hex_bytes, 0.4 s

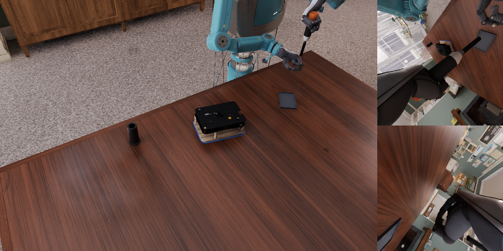R 533 849 1203, 13 21 -97, 99 -1 13, 0, tips 18 38 106, 19 52 108, 7 45 64. L 550 600 1152, 32 27 -91, 94 -24 26, 0, tips 36 -65 101, 19 -34 73, 5 -34 72. Base. Camera 1698, 0 72 70, 100 0 0

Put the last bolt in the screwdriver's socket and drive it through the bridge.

8068007F382A80E80BFFF80080080080080080080080080085F7EE8137F3808801FFF80880E80380080080080780180C800800800
